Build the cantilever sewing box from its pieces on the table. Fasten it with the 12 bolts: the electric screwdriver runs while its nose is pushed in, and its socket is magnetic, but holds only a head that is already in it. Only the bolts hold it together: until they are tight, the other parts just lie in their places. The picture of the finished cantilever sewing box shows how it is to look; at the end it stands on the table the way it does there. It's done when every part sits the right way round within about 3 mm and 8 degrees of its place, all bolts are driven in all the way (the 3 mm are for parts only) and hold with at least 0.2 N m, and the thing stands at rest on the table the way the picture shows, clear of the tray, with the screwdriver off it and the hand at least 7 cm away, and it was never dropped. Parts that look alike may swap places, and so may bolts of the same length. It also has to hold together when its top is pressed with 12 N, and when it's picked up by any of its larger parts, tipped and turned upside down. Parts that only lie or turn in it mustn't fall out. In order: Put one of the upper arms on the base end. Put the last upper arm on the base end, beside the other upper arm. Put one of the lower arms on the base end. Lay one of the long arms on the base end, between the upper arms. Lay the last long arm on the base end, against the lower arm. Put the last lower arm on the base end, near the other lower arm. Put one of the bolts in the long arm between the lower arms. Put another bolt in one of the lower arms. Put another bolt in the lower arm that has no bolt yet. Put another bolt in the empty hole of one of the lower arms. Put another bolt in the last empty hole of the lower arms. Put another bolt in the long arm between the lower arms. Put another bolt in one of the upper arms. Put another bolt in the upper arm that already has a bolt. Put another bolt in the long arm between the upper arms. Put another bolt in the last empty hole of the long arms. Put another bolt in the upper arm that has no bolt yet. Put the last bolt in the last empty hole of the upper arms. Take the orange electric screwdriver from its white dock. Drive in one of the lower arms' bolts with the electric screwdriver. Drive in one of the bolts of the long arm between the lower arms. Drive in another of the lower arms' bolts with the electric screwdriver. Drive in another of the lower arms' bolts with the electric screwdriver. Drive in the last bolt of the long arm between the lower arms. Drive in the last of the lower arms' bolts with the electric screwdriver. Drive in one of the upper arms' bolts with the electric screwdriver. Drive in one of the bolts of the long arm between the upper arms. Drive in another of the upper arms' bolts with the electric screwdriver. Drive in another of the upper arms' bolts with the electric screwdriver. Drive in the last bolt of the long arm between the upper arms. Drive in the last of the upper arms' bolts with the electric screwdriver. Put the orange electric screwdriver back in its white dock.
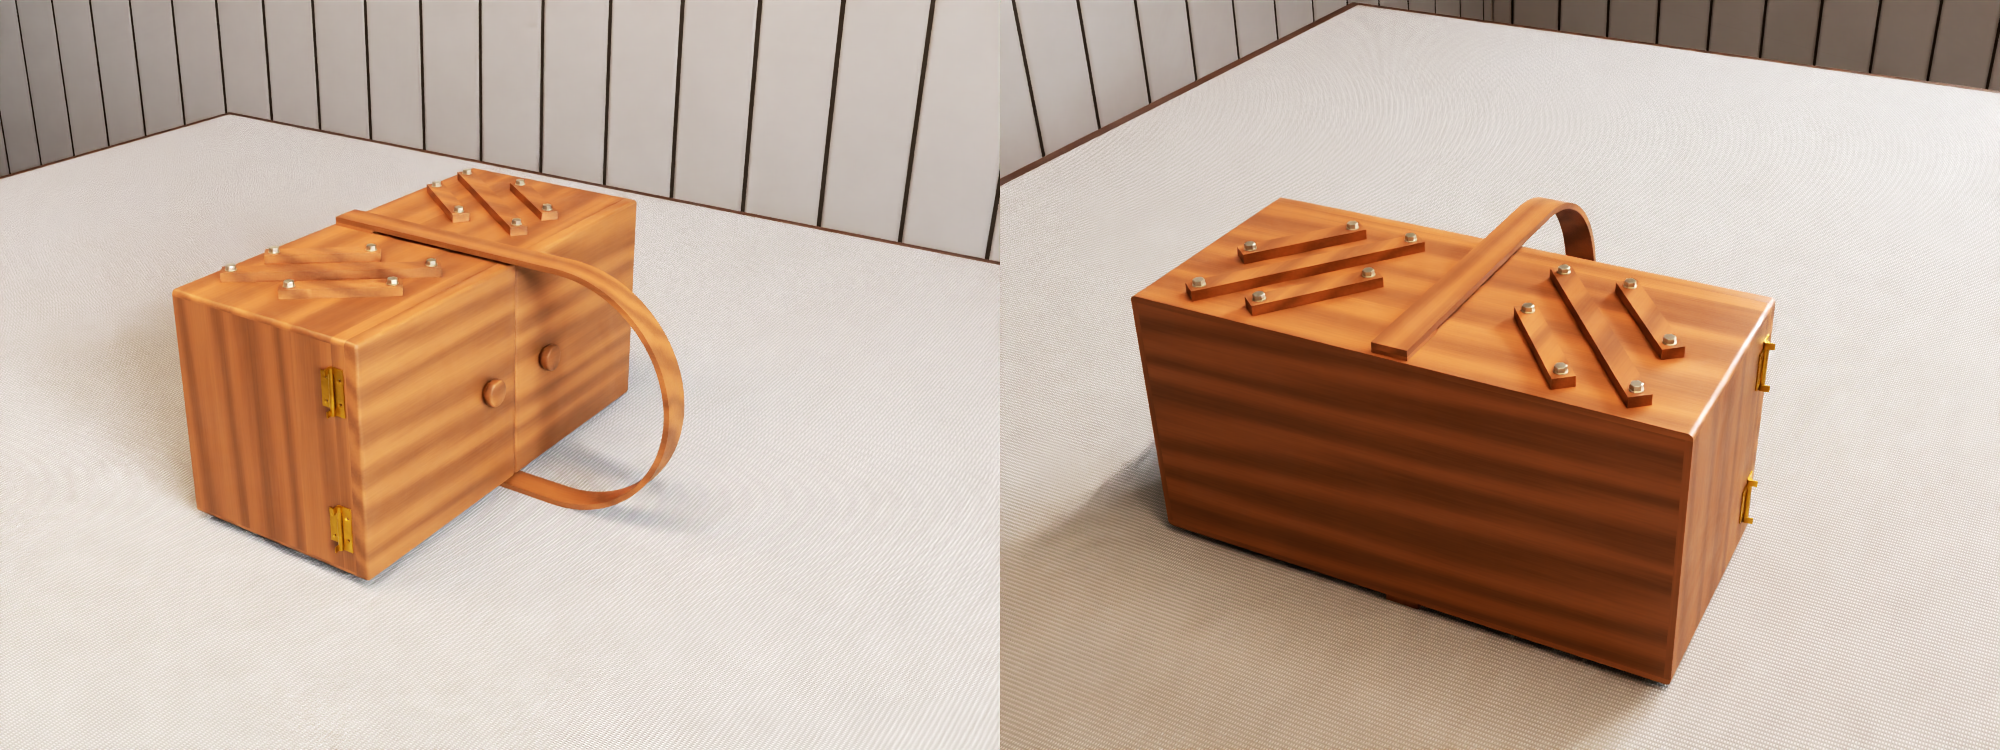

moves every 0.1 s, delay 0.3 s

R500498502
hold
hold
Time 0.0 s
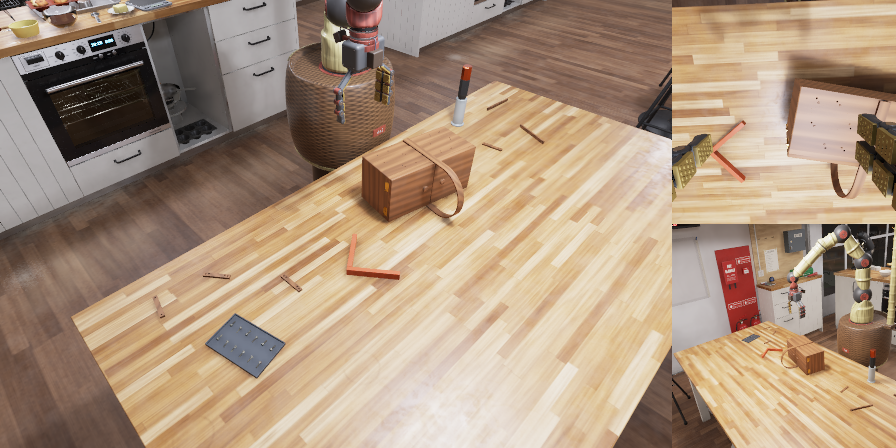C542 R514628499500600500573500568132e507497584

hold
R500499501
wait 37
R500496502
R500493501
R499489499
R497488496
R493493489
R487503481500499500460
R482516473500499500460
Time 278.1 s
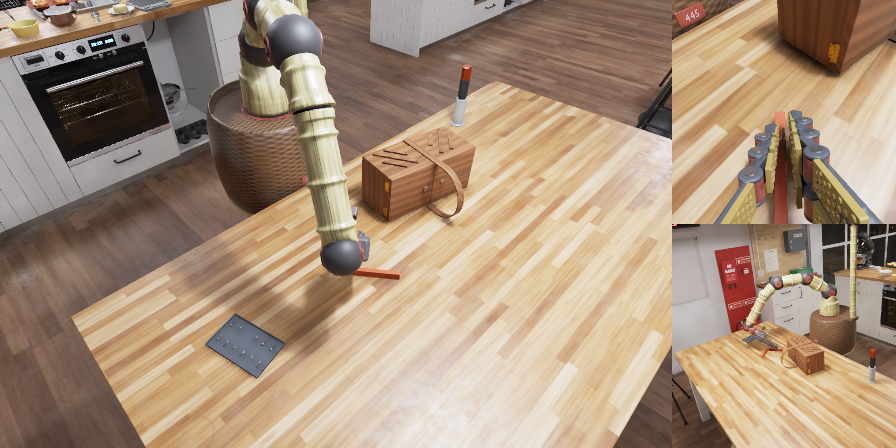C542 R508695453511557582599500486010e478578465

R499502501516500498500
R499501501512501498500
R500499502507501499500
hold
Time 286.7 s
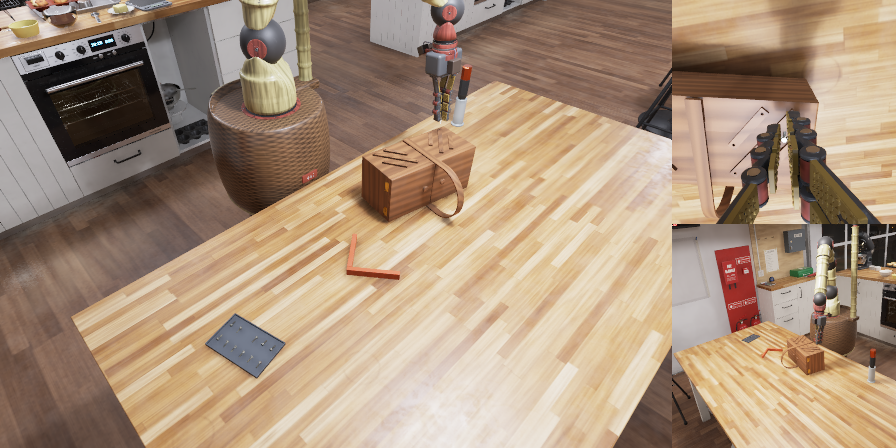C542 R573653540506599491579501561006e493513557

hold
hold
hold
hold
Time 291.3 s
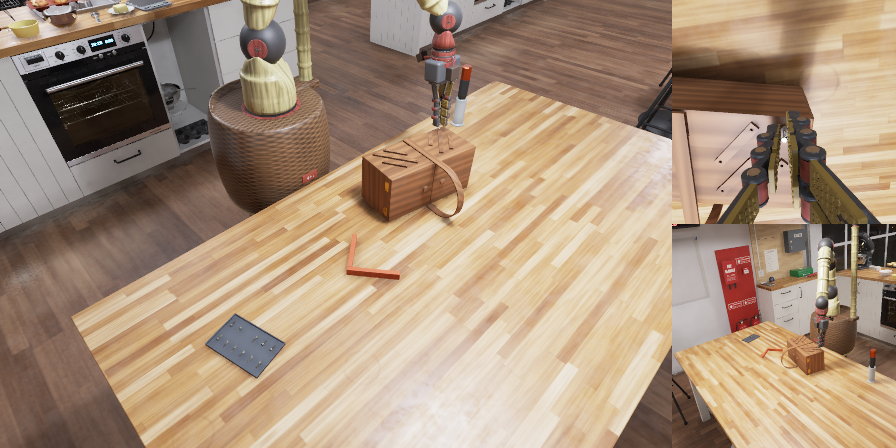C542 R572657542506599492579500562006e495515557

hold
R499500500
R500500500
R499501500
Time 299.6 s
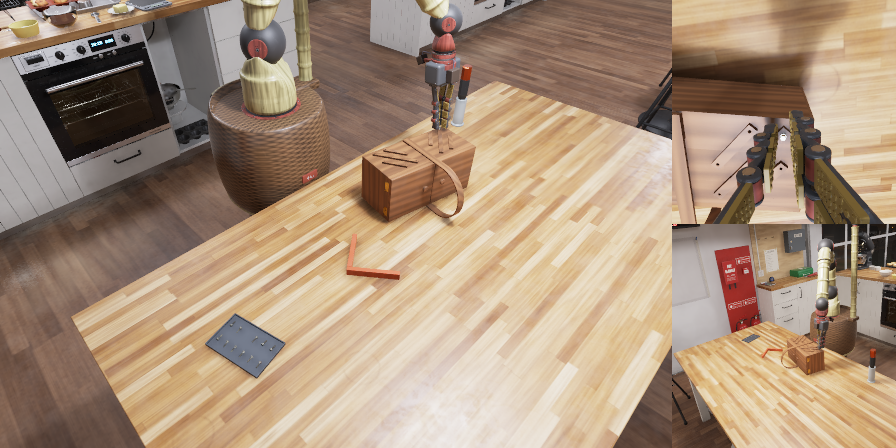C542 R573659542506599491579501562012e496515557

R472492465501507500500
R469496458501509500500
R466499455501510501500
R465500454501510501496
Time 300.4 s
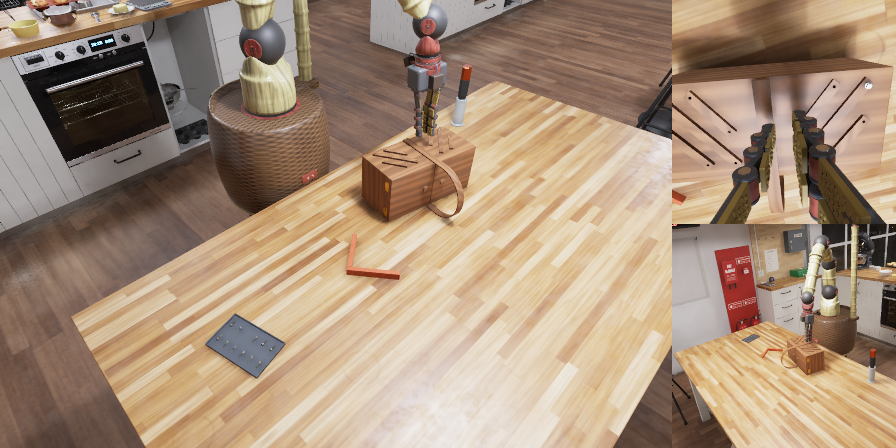C542 R554653516505600494589499545017e482510547

R466497453500510501500
R467500452500510501500
R467504453500510501500
R466506455500510501500
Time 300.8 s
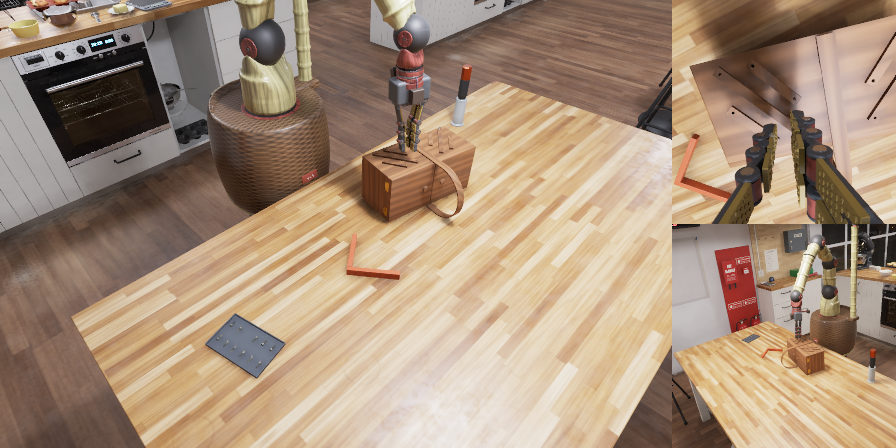C542 R542653500504600495594498533014e477509543

R465509457500510501500
R465512458500510501500
R465514458500510501500
R465515457499510501500
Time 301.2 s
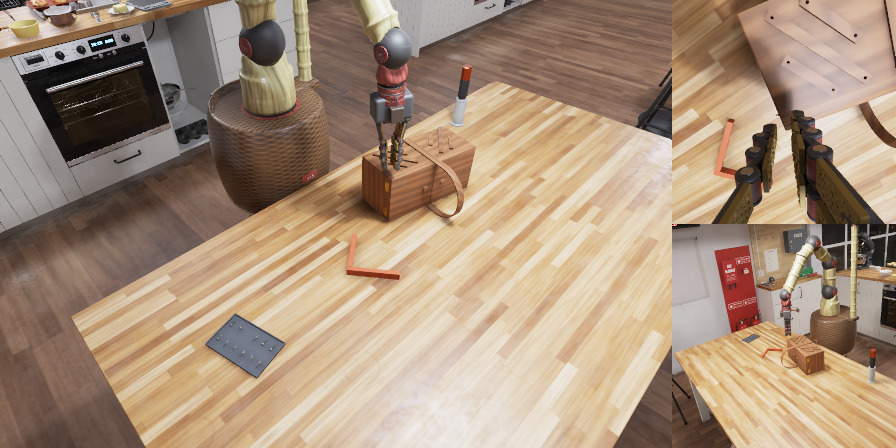C542 R529654482503600496598497520014e474510535

R465515456499510501500
R466515455500510501500
R466516454500510501500
R466517454499510501500
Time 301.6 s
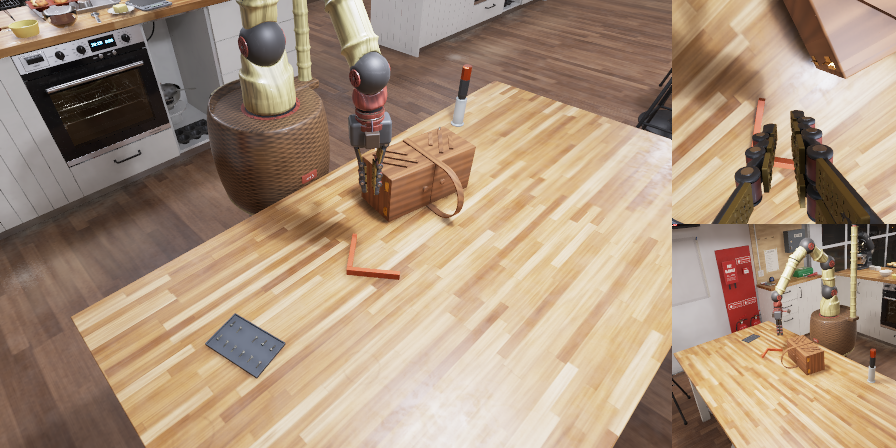C542 R516660465502600497600498506014e473514524

R466517455499510501500
R466515455500510501500
R467514455500510501500
R467514455499510501500
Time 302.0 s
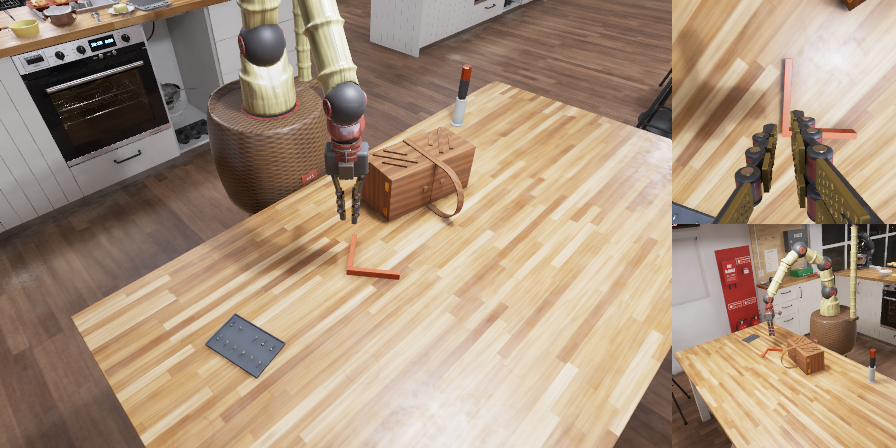C542 R502667446502600498600498492014e471520511

R468515456499510501500
R469515456499509501500
R471515456499509501500
R472515455499510501500
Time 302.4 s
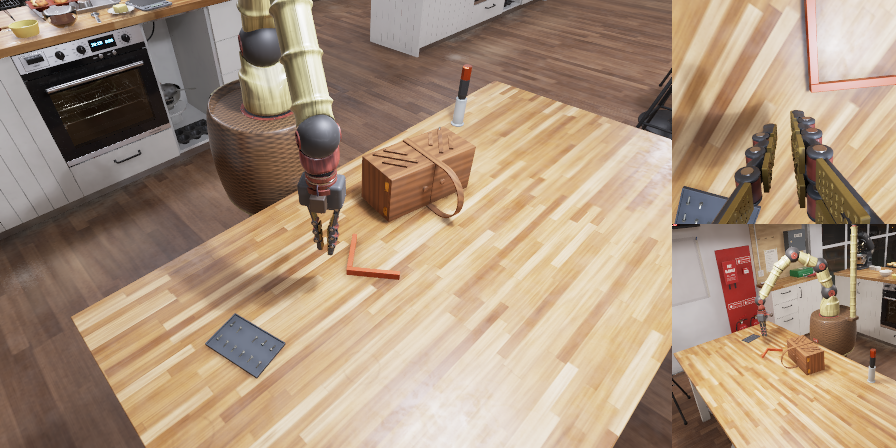C542 R489673428501600499598499478014e466528497

R471515456499510501500
R469514456499510501500
R467512458499510501500
R467512459499510500500
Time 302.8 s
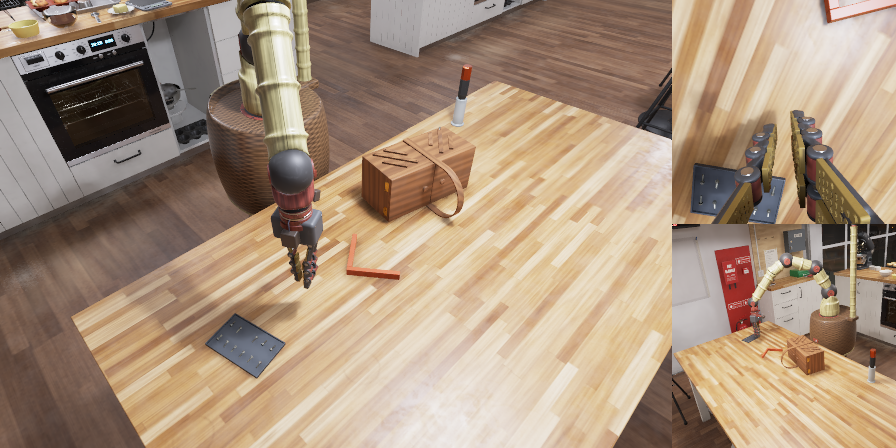C542 R476681408500600500593500463014e460541481

R471515464499508500500
R476518469499507500500
R484518480499505501500
R490515489
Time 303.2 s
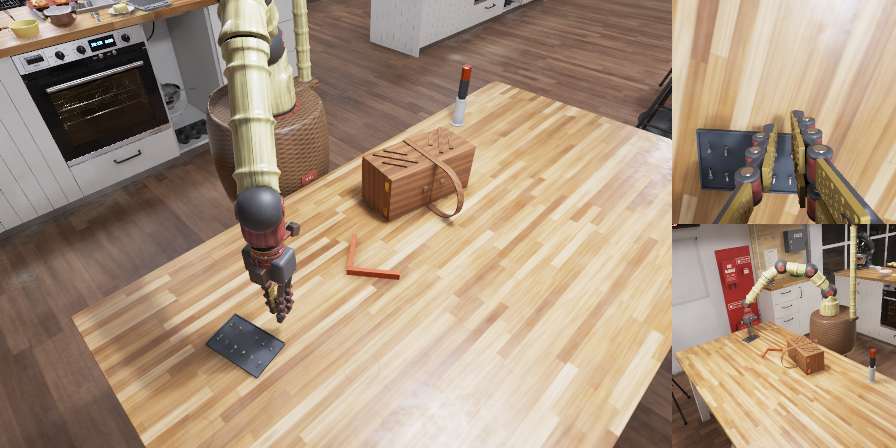C542 R463686390500600500587500451014e454553471

R496511498
R499507501
R500503501
hold
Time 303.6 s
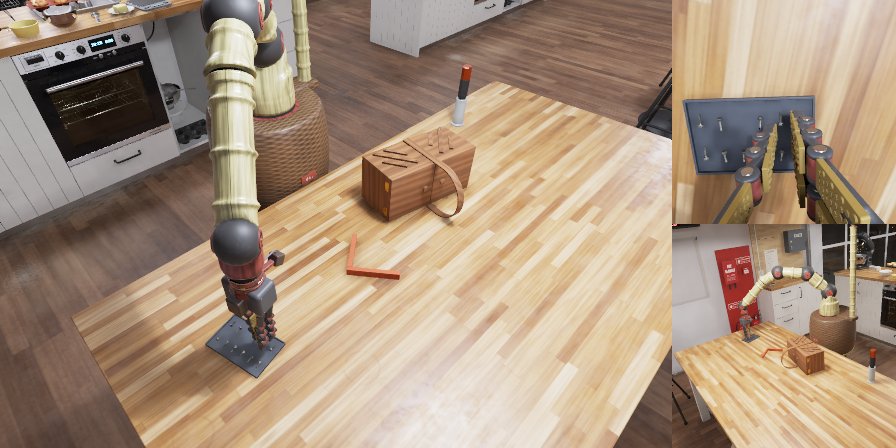C542 R456694382499600500584501446014e451561466

hold
hold
hold
hold
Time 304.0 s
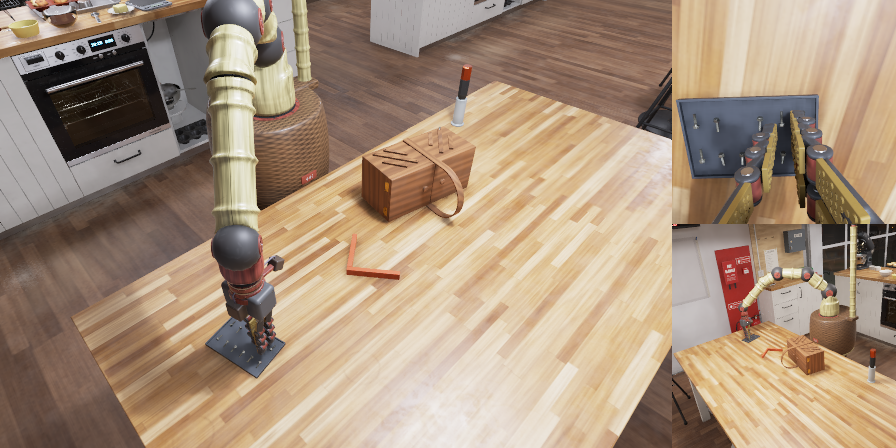C542 R456696382499600500584501446014e451562465

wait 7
R500498502500500500496
hold
hold
R500499501500499500507
R499501501500497500500
R499503501500496500500
R499504501499496500500
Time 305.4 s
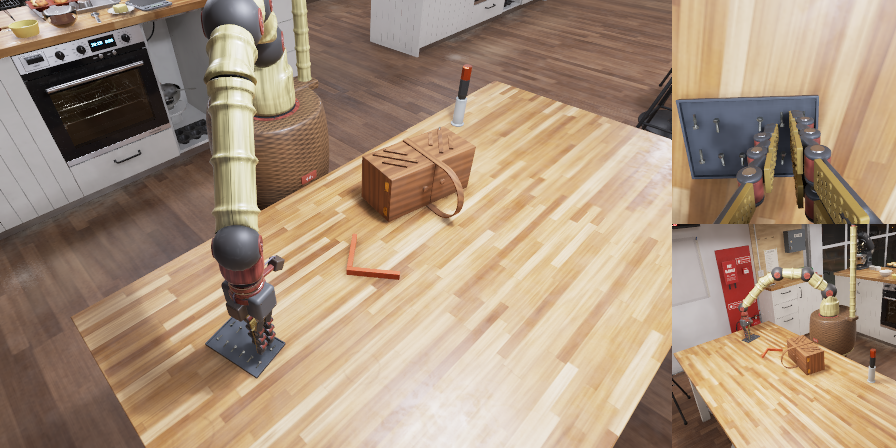C542 R456696382499600500584501446010e451562465

R499503501
R499502502500499500500
hold
R500500501
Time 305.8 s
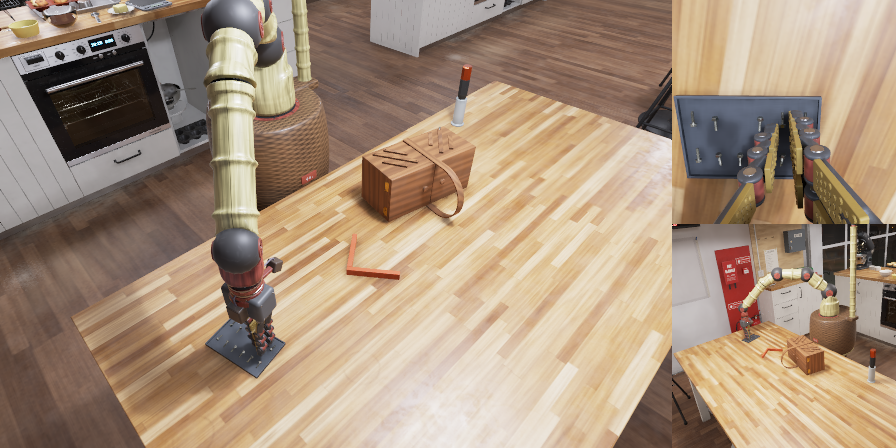C542 R456698382499600499587501450011e451563465

R500500501
R500501501
hold
R500500501500500500495
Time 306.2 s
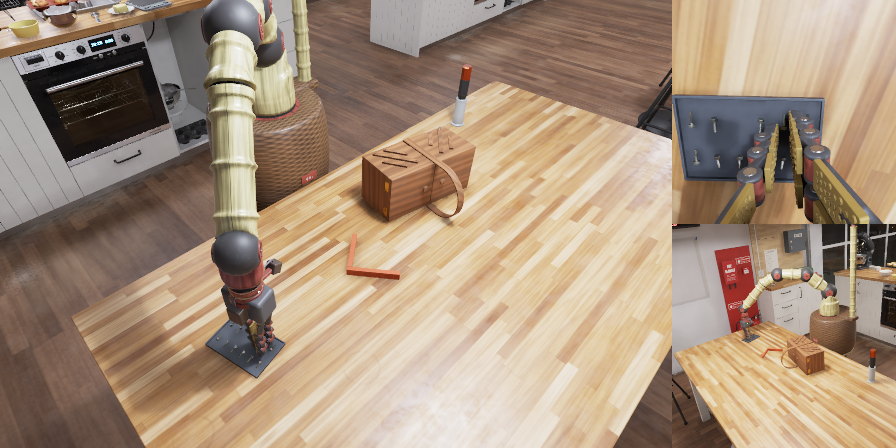C542 R456699382499600500587501451011e451564465

R500500501500500500495
R500498501500500500495
hold
hold
hold
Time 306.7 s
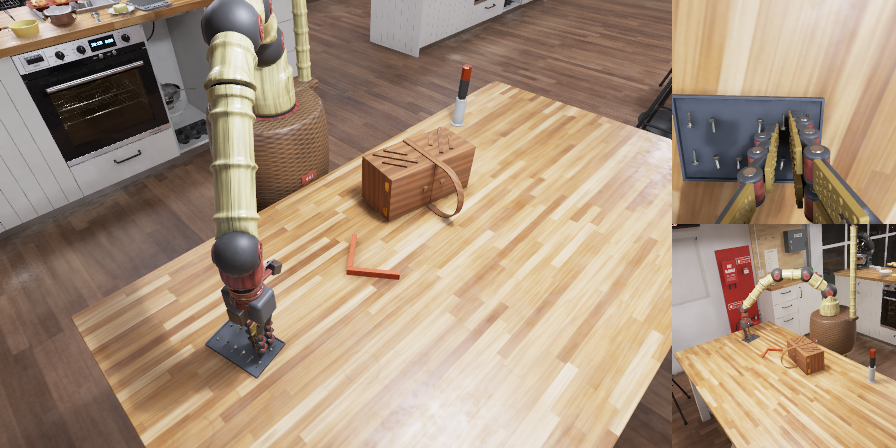C542 R456699382499600500587501451011e451565464

hold
hold
hold
hold
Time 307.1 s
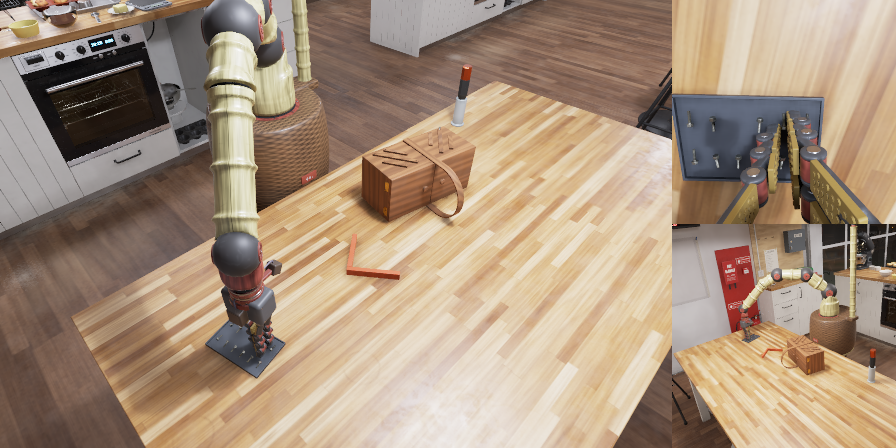C542 R456699382499600500587501451007e451564464

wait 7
R500497502
R501494502
R502490503
R504485506
R509482513500498500500
R516482521500497500500
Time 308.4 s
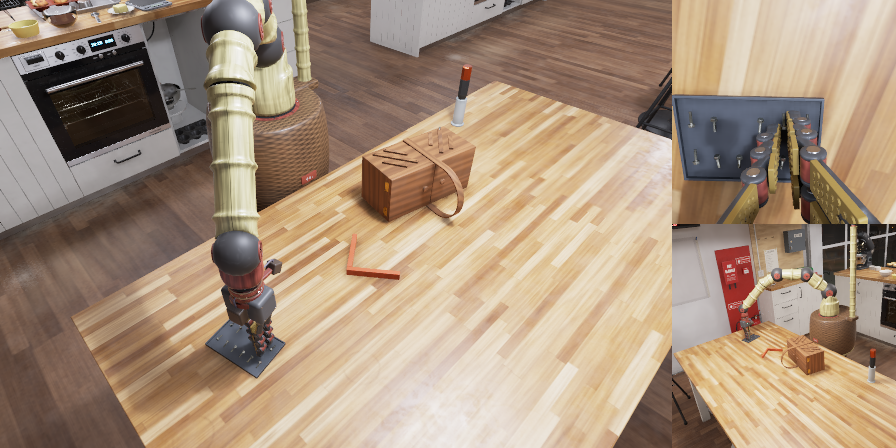C542 R456698382499600500587501451007e451564465

R523486531500495500500
R528492542500494500500
R531496548500494500500
R533496547500494500500
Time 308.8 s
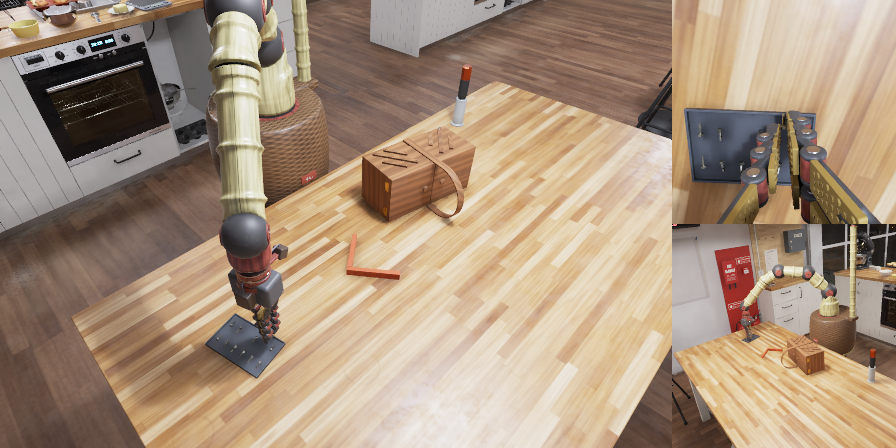C542 R460692388499600499588500453007e453557468

R533495545501493500500
R533496547501493500500
R533496548501493500500
R533495547501493499500
